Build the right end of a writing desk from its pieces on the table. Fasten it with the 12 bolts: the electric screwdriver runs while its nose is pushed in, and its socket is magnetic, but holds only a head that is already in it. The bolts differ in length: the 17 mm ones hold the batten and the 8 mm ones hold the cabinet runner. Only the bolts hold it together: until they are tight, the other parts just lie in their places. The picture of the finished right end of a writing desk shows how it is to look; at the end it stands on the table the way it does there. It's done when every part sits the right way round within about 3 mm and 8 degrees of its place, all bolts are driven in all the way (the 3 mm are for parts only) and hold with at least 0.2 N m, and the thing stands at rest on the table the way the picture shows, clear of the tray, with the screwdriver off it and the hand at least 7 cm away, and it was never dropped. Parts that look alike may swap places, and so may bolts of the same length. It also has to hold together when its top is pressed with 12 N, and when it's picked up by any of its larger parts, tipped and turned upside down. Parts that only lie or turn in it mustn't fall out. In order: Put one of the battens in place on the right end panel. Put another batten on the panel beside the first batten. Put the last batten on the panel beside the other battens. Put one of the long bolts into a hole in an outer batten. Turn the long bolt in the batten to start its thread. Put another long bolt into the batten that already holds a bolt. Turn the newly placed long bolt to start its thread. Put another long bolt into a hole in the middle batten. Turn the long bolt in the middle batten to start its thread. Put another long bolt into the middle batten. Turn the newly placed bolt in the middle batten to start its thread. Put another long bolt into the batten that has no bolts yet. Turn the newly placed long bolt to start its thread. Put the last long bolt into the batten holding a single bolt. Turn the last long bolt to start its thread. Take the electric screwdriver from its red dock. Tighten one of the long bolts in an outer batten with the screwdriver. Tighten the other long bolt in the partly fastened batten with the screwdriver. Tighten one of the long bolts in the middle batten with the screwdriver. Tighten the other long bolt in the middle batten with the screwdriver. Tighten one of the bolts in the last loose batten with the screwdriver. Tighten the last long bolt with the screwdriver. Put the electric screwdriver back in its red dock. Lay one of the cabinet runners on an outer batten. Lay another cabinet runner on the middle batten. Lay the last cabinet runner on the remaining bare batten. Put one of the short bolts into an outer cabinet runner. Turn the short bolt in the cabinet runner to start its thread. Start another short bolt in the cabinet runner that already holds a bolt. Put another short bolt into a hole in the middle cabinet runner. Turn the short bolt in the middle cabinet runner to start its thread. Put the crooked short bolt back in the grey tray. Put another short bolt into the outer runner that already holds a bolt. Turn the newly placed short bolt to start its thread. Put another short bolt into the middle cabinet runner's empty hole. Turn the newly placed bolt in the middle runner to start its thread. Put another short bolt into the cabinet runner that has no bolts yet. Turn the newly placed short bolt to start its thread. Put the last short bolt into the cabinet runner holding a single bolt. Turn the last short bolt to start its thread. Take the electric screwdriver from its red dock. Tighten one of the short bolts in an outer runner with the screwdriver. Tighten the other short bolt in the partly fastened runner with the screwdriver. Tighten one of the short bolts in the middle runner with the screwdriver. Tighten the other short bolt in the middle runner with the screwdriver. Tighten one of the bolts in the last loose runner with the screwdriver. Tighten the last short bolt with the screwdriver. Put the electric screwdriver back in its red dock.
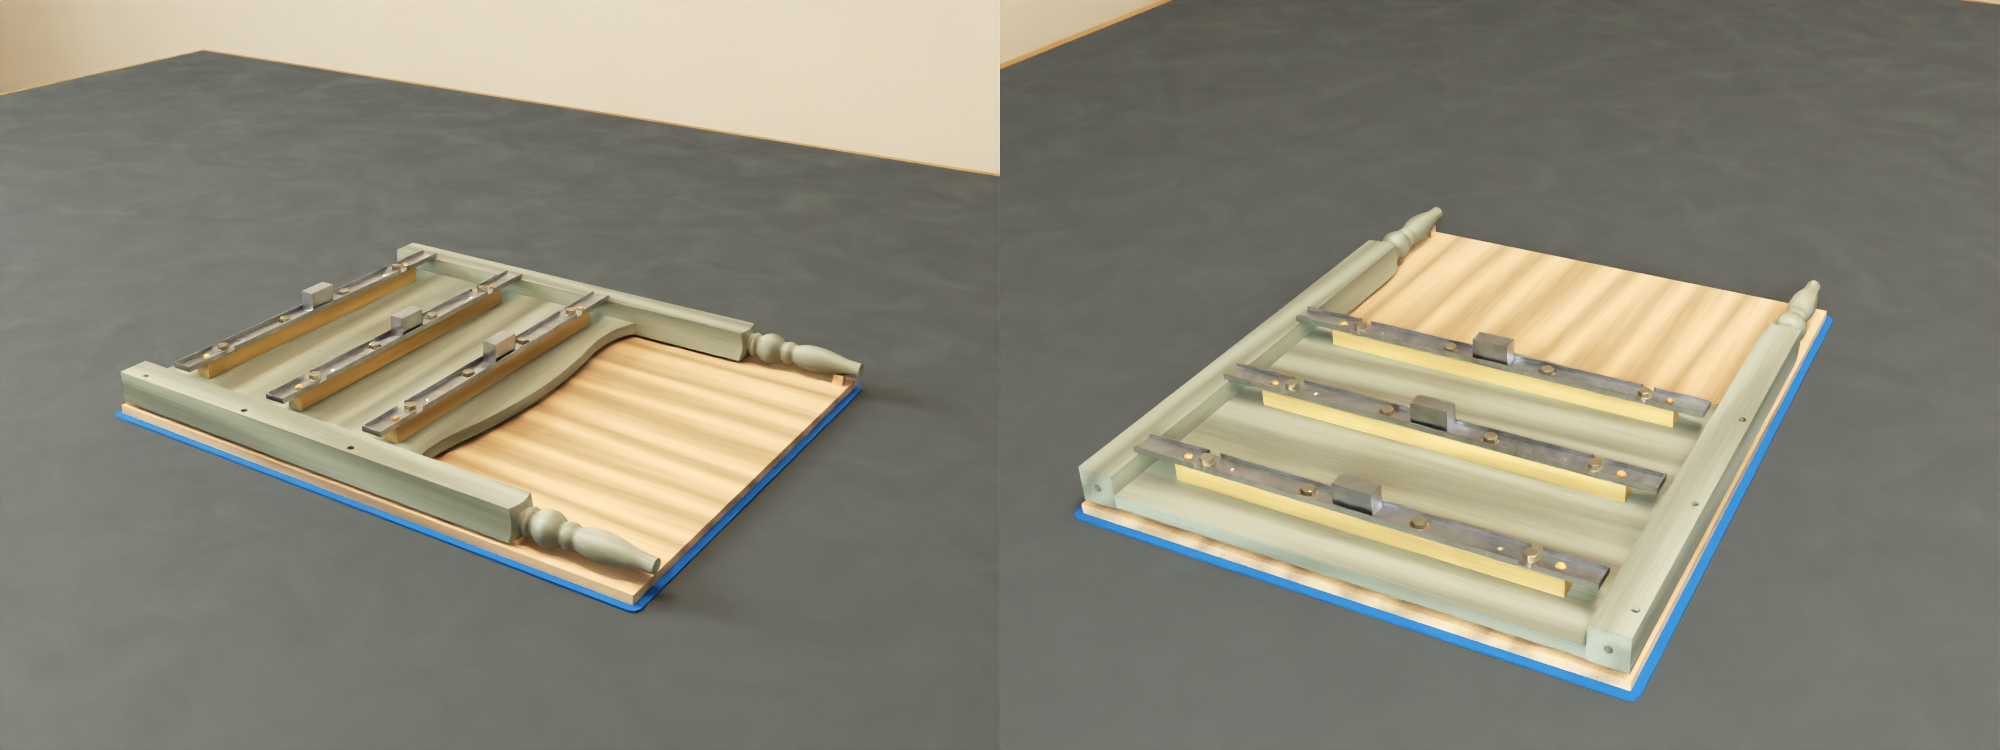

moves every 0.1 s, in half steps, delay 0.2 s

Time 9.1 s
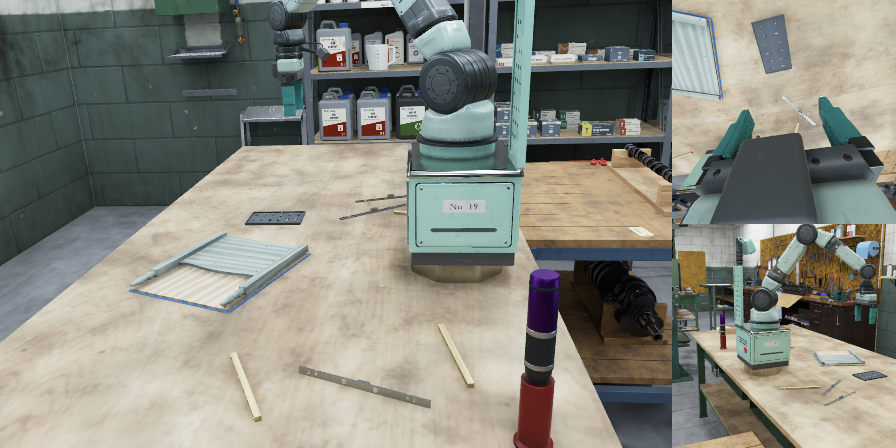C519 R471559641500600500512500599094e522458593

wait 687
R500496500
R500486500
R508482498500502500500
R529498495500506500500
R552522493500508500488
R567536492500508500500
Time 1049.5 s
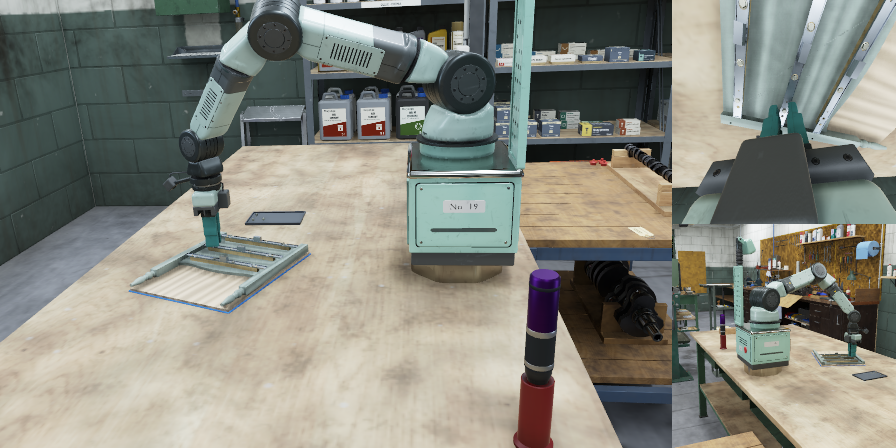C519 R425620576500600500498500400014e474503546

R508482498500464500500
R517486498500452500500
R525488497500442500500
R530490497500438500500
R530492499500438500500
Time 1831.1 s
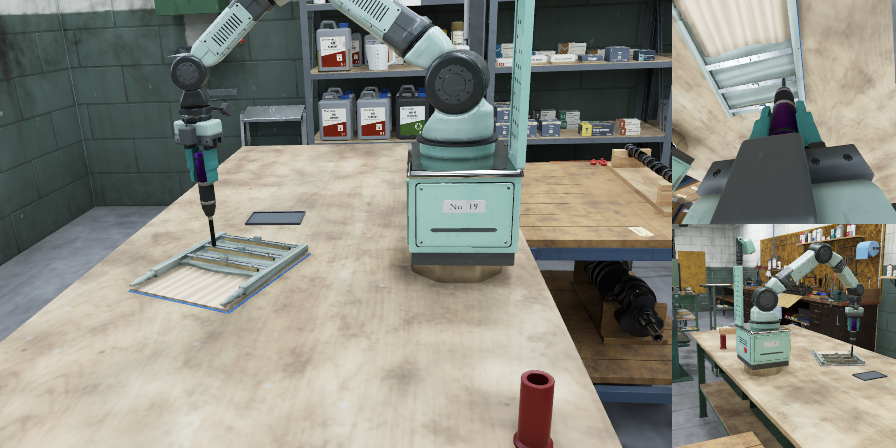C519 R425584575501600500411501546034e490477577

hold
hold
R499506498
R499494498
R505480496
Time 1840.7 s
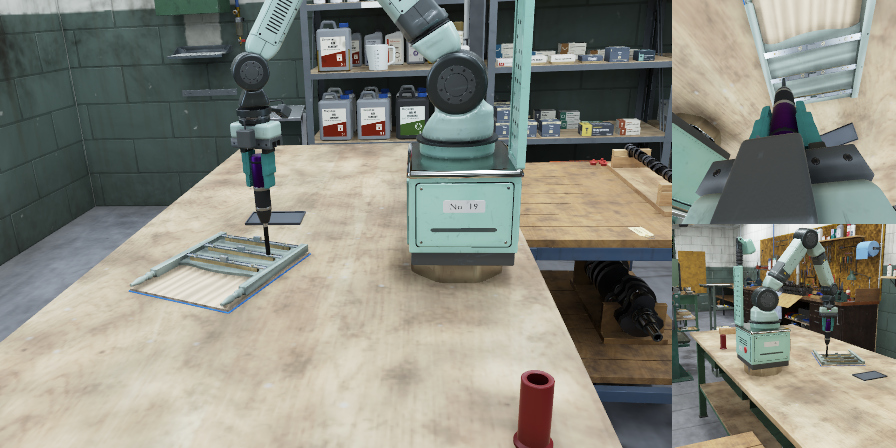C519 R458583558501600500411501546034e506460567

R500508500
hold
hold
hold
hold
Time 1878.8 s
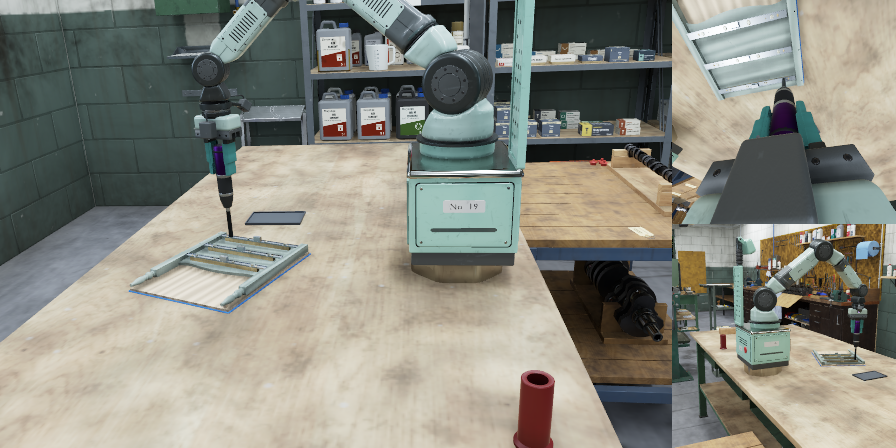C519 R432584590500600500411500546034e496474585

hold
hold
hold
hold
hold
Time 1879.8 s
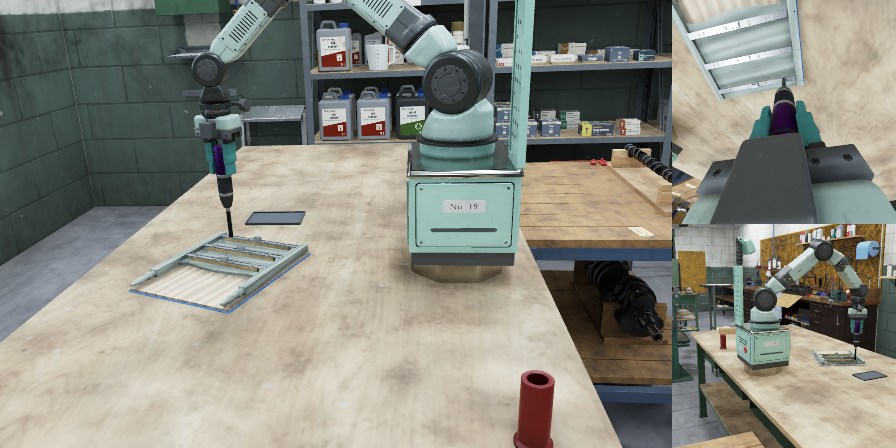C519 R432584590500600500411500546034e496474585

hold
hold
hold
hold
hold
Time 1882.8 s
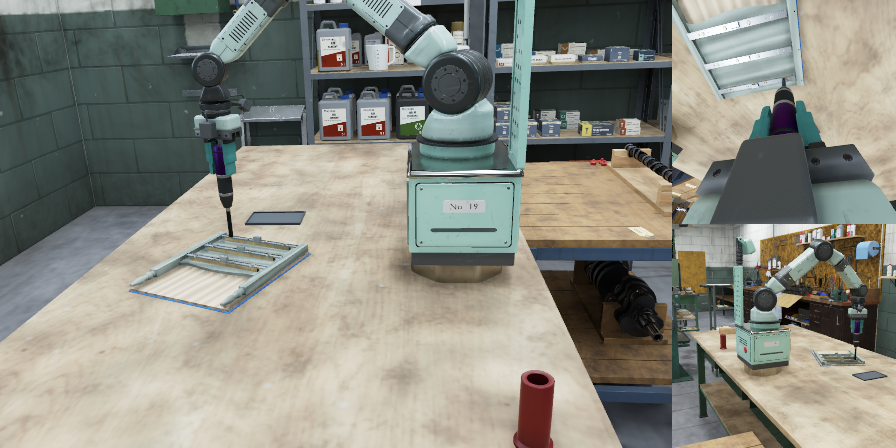C519 R432584590500600500411500546034e496474585

hold
hold
hold
hold
hold
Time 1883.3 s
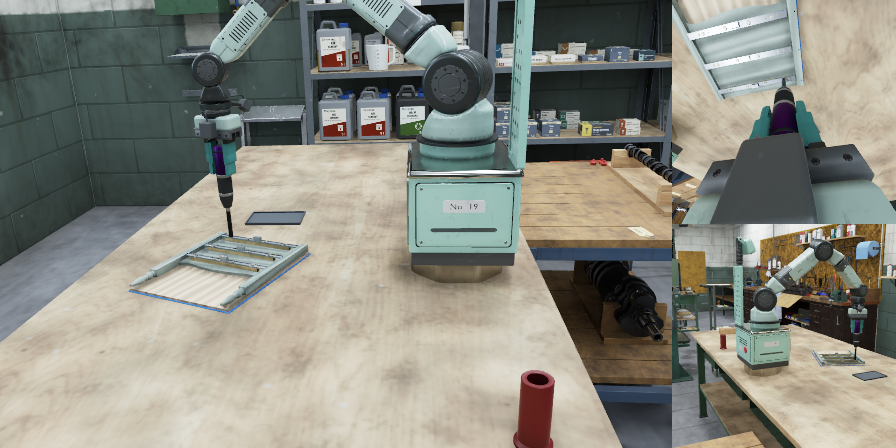C519 R432584590500600500411500546034e496474585

hold
hold
hold
hold
hold
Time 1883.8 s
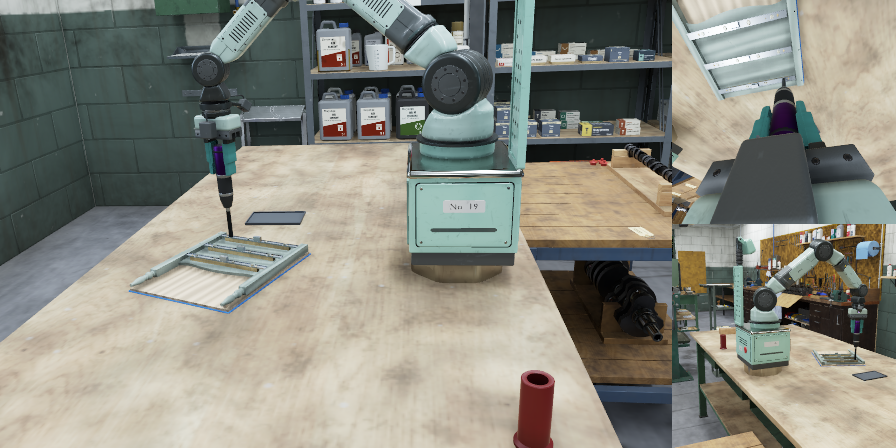C519 R432584590500600500411500546034e496474585

hold
hold
hold
hold
hold
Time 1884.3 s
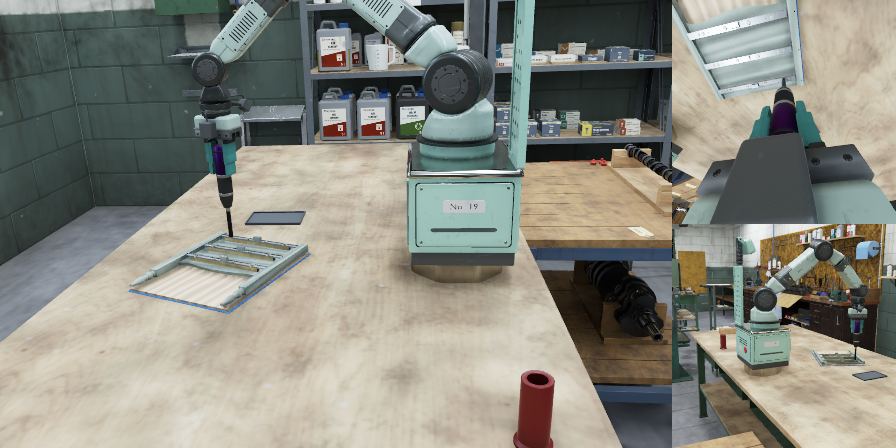C519 R432584590500600500411500546034e496474585

hold
hold
hold
hold
hold
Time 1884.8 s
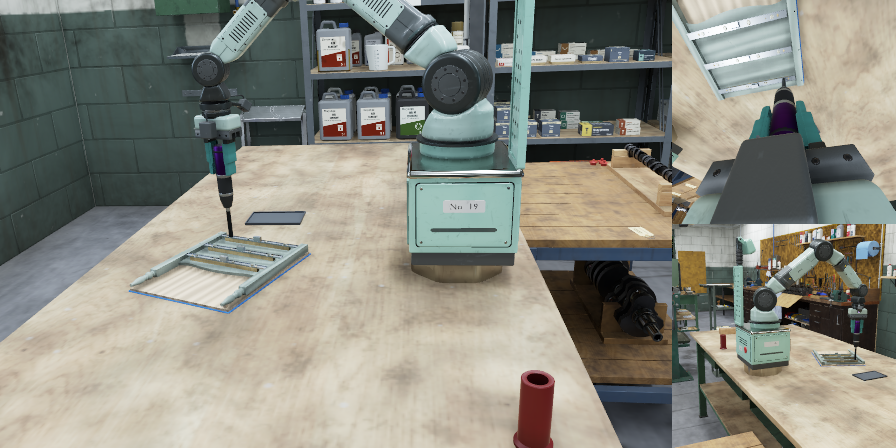C519 R432584590500600500411500546034e496474585

hold
hold
hold
hold
hold
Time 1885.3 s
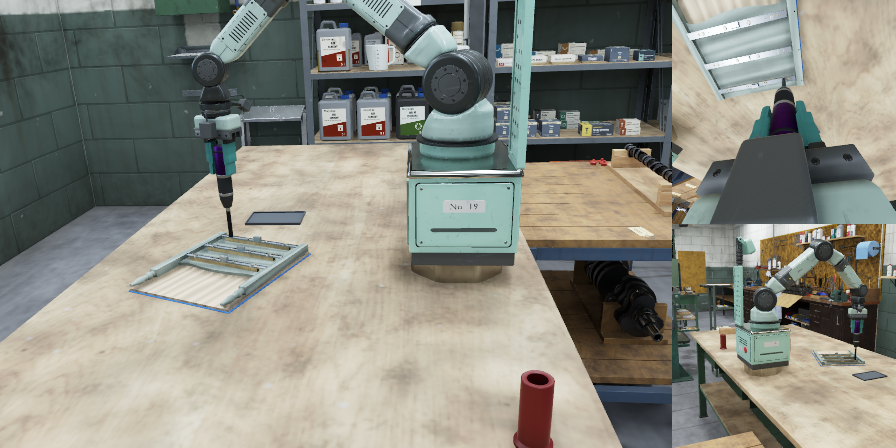C519 R432584590500600500411500546034e496474585

hold
hold
hold
hold
hold
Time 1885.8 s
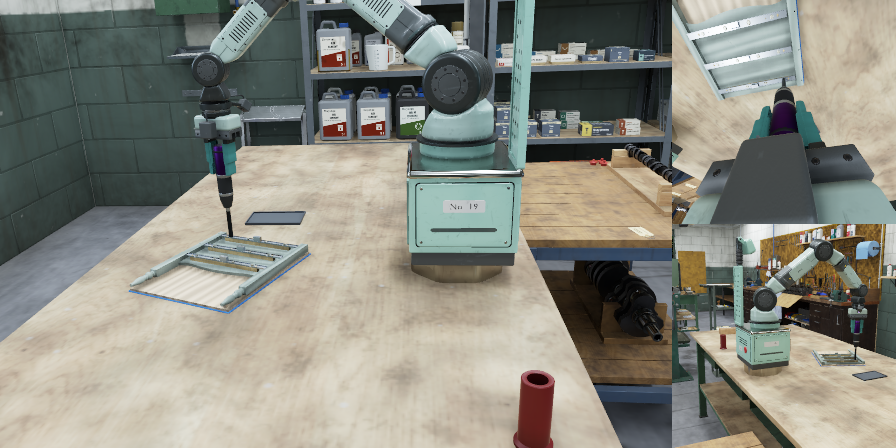C519 R432584590500600500411500546034e496474585

hold
hold
hold
hold
hold
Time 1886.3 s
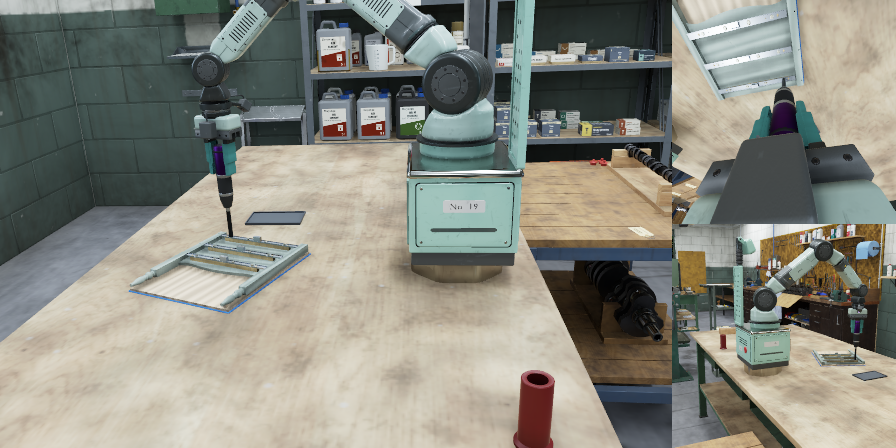C519 R432584590500600500411500546034e496474585

hold
hold
hold
hold
hold
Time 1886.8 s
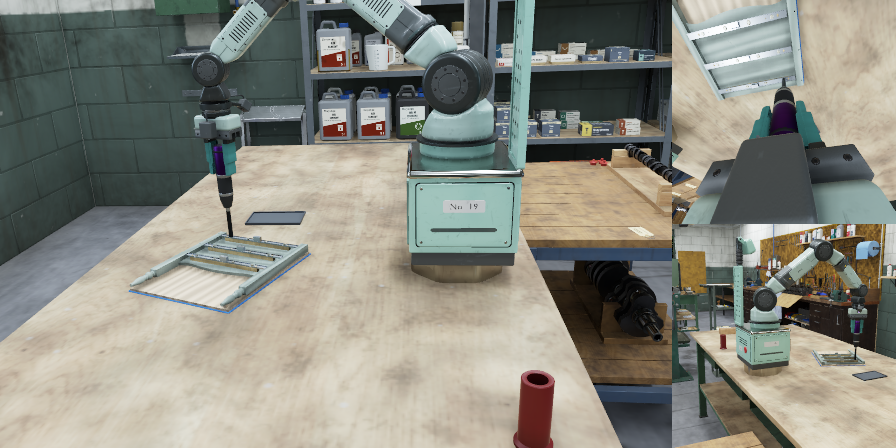C519 R432584590500600500411500546034e496474585

hold
hold
hold
R502508499
R503498501
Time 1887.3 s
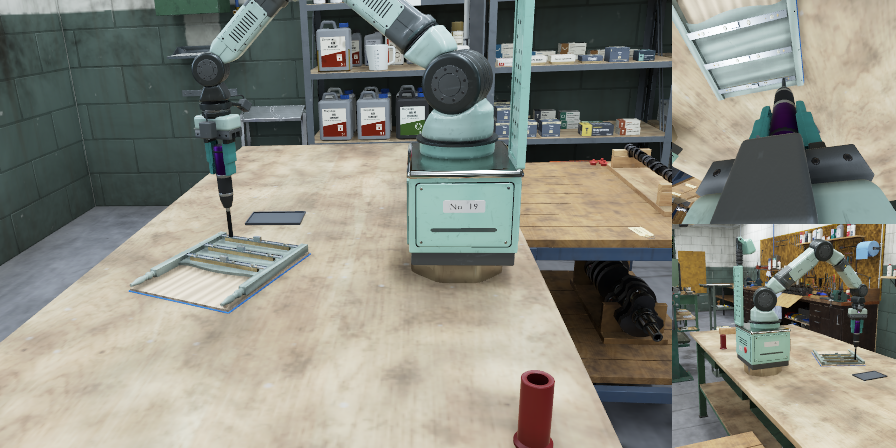C519 R432584590500600500411500546034e496474585

R502484499
R501464497500502500500
R503440488500504500500
R511434463500508500500
R521440439500512500500
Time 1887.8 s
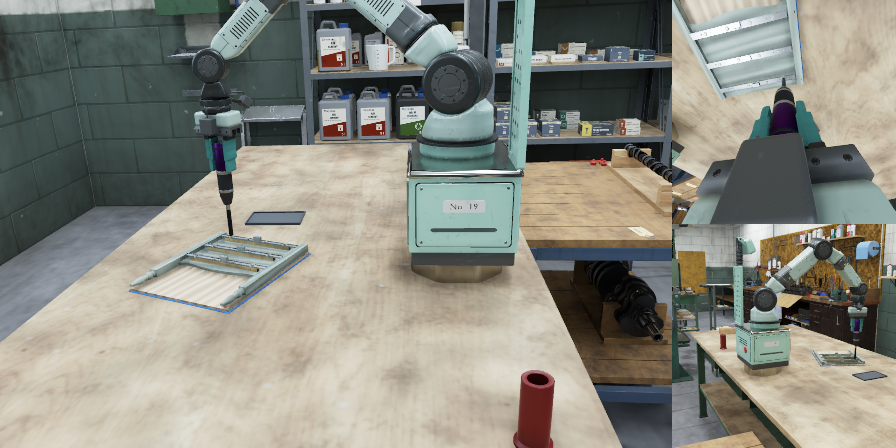C519 R433578589500600500412500547034e499470584

R529450419500514500500
R534462410500512500500
R538470404499510498500
R540474405499510498500
R541476402500510500500
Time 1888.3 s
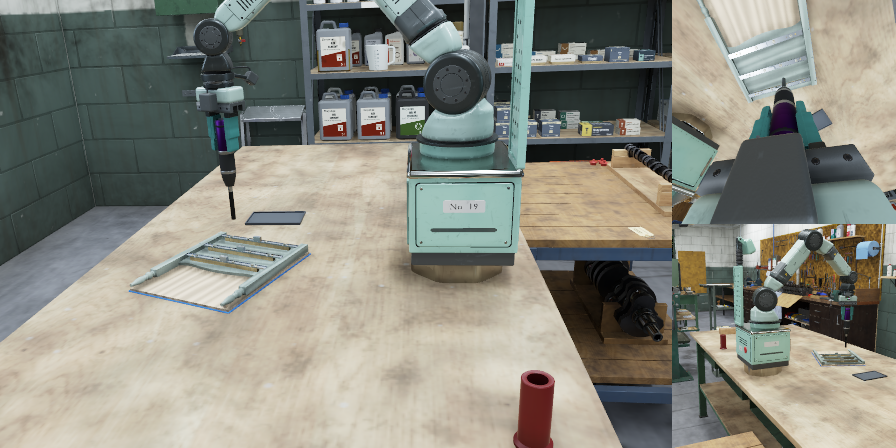C519 R440565570500600500417500556034e508460572

R538480408500510500500
R541484402500510500500
R546486402500510500500
R547486404499510498500
R547486404499510498500
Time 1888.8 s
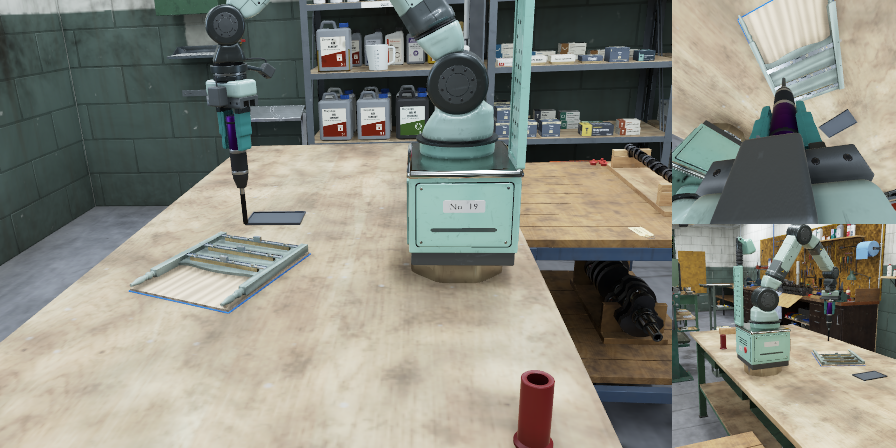C519 R451561544500600500423500563034e516453560

R547486404500508500500
R548488406500508500500
R551490408500508500500
R553492412500508500500
R552494410500508500500
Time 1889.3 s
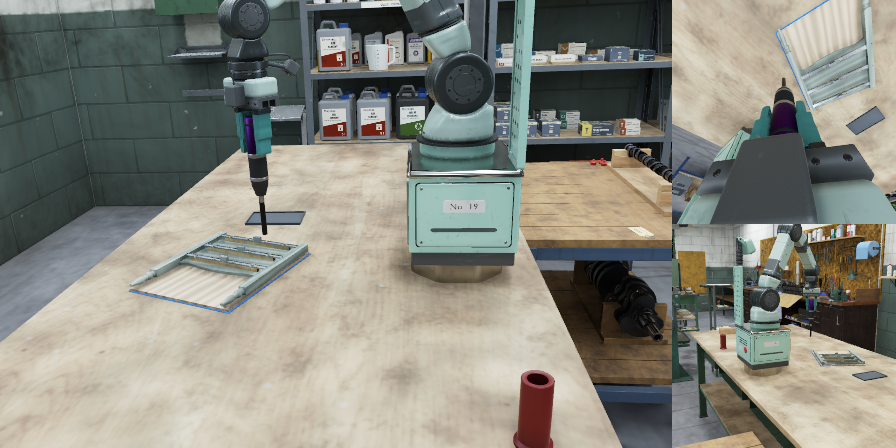C519 R465558519500600500428500570034e523450550

R553494408499510498500
R553494412498508501500
R553496412498508501500
R556496413500508500500
R560498413499508498500
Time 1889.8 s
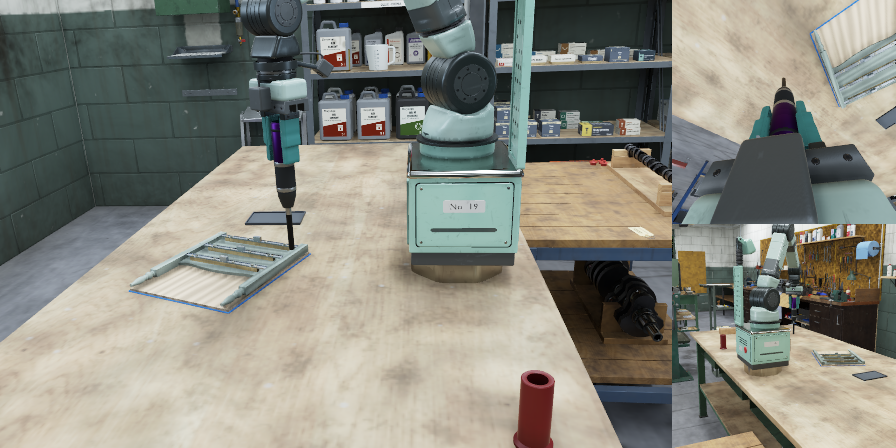C519 R480556495500600500434500575034e526450541

R561500415499508498500
R559500416500508500500
R563498414500508500500
R564498416500510500500
R563498420500510500500
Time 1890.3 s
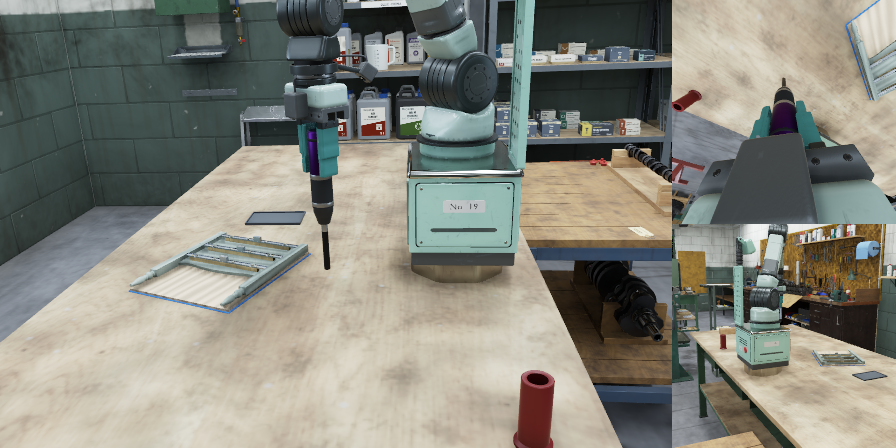C519 R496557471500600501440500580034e527453530

R566498421498508501500
R570496419498508501500
R568496420499508498500
R566498421499510498500
R569500422500510500500
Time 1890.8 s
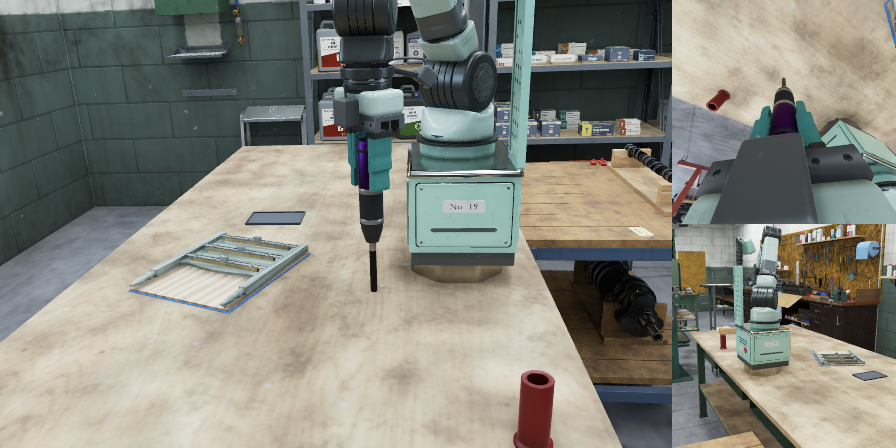C519 R516556448500600500448500585034e530457517

R571502423500510500500
R576504423500510500500
R575506426498508501500
R576506427498508501500
R576506427499510498500
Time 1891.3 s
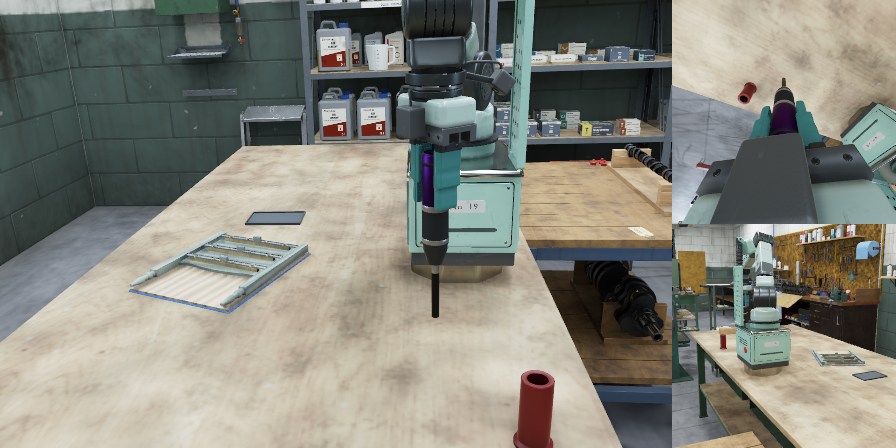C519 R536558427500600501456499590034e537465501

R572506429499512498500
R570510435500514500500
R561518446498514501500
R537540466498510501500
R514560487
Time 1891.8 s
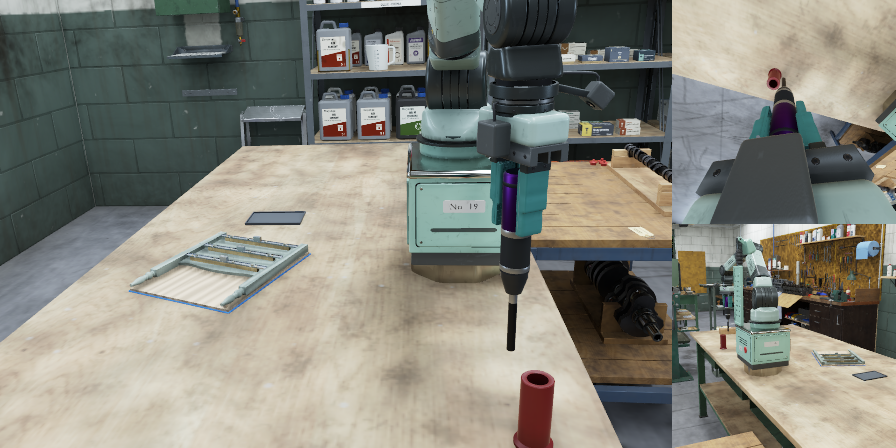C519 R554560411500600501466499594034e547477487

R503566496499502498500
R500560500
R498550501
R499546503
R500536500
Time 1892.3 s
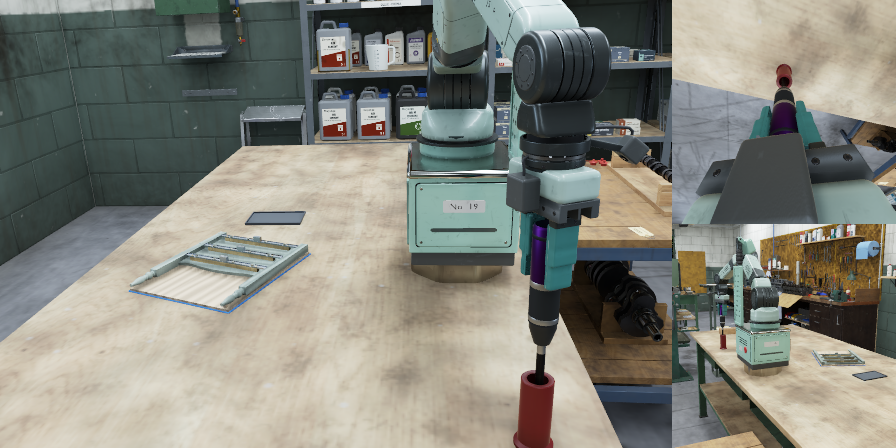C519 R557576408500600500469500595034e547484482

R501532502
R503522501
R501516502
R500512500
R499508498
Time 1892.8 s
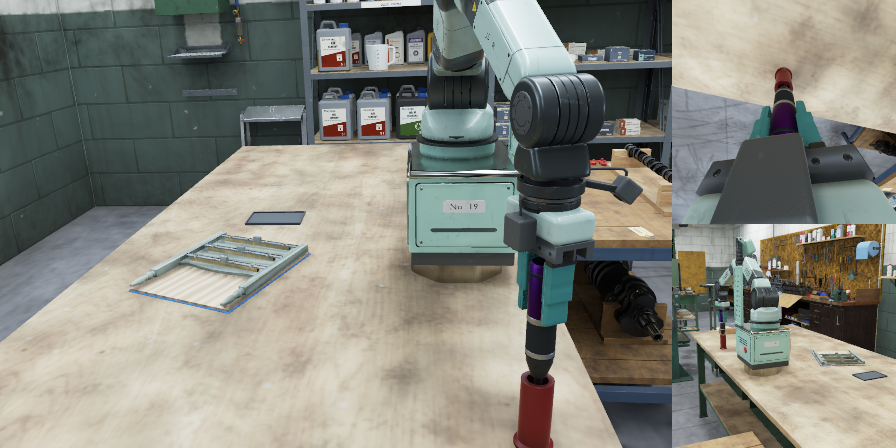C519 R557585409500600500469500595034e547487479

hold
R500498500
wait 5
R500500500
hold
R499502498
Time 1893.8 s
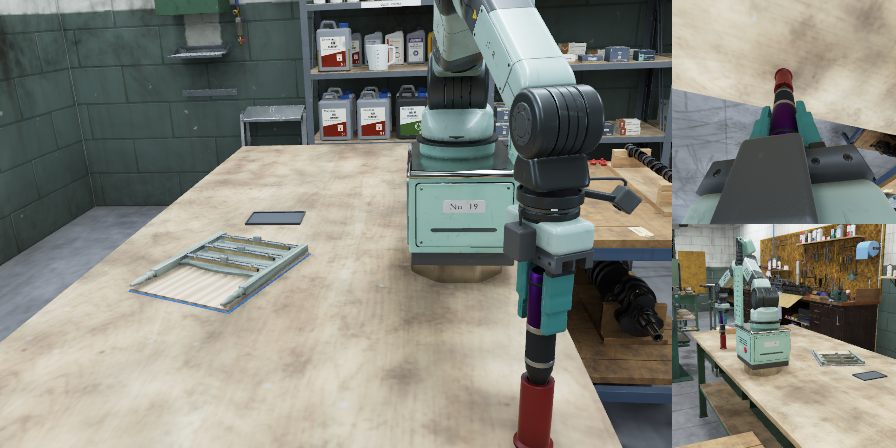C519 R557587409500600500469500595034e547488479

R499504498
R500504500
R502504499
R502506499
R500498500
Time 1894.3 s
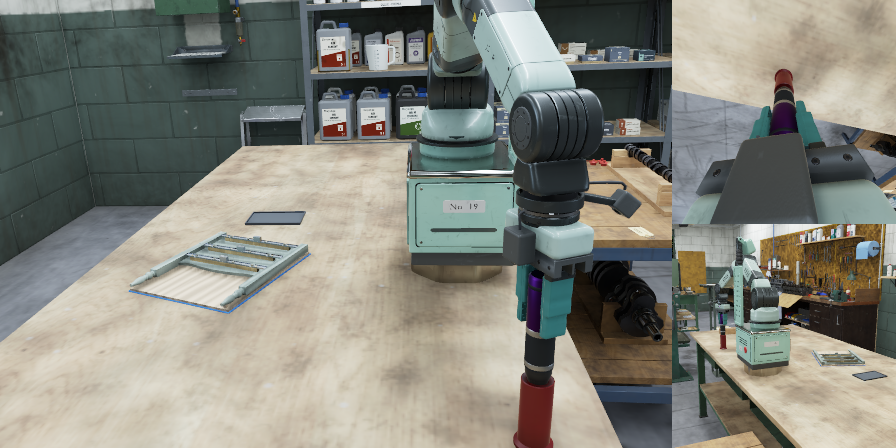C519 R557588408500600500469500595034e547489478

hold
hold
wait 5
R500500500500500500518
R502500499
hold
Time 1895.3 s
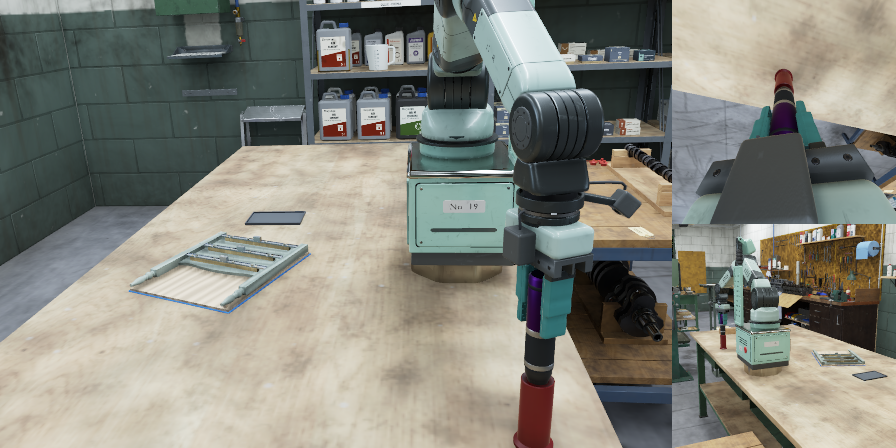C519 R557588408500600500469500595034e547488479

hold
hold
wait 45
R500498500
R500488500
R501474502
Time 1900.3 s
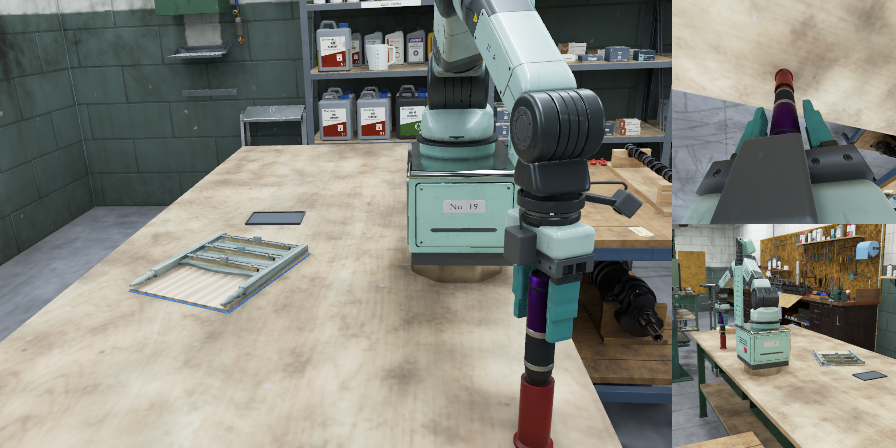C519 R557588408500600500469500595052e547488479

R500458500
R500446500
R500440500
R502442499
R502450499
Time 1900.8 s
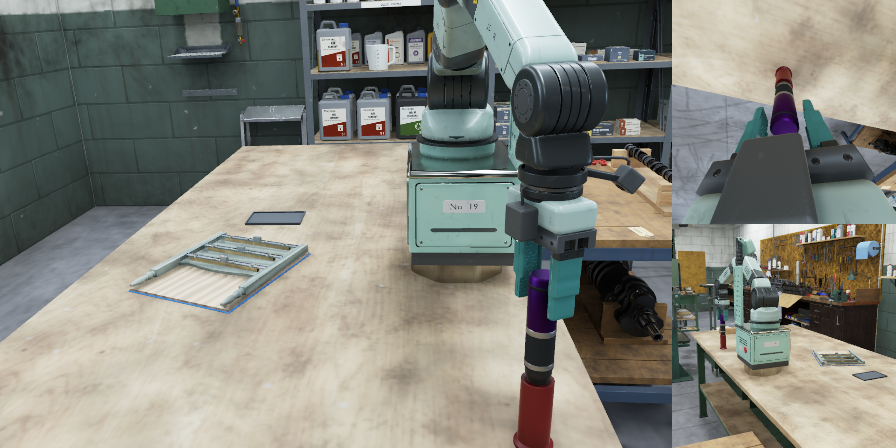C519 R557578408500600500469500595052e548483482

R502462499
R500470500
R500476500
R498486501
hold
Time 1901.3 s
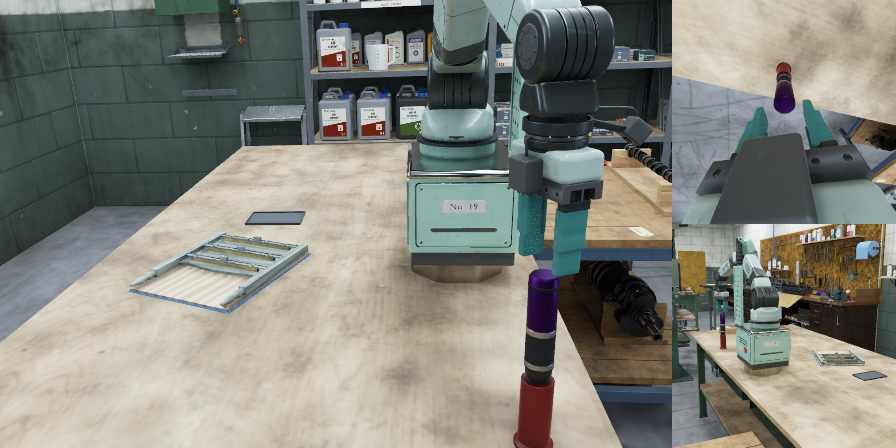C519 R558566408500600500469500595052e548479485

hold
hold
hold
hold
hold
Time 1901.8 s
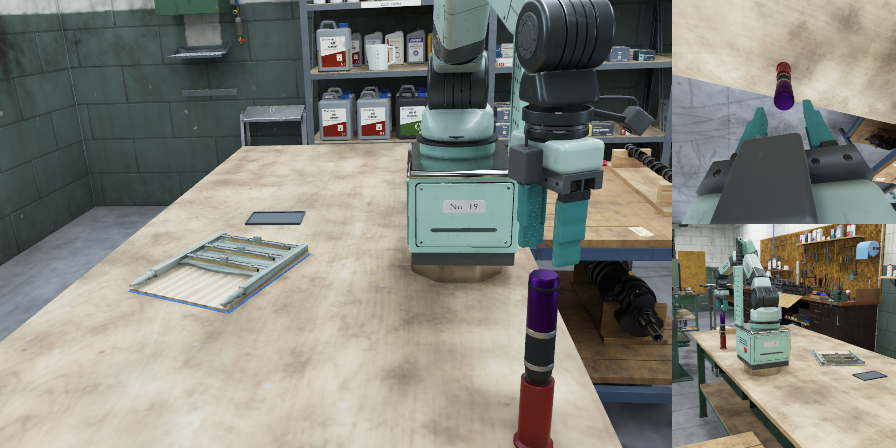C519 R558565408500600500469500595052e548479485

hold
hold
hold
hold
hold
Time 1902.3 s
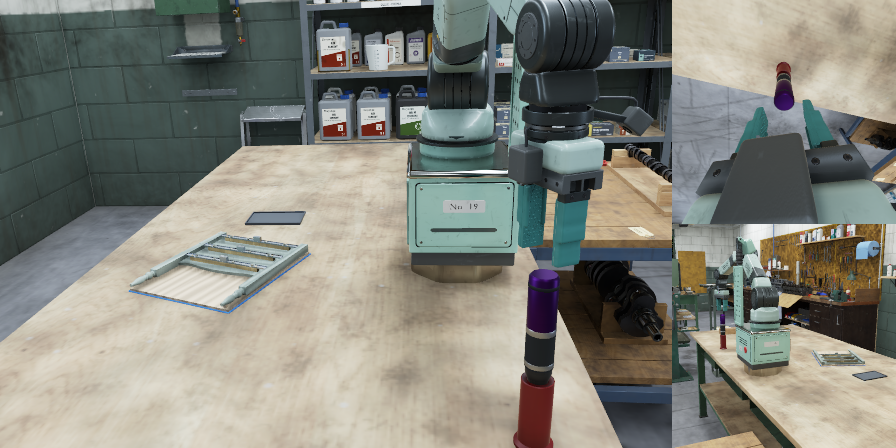C519 R558565408500600500469500595052e548479485

done
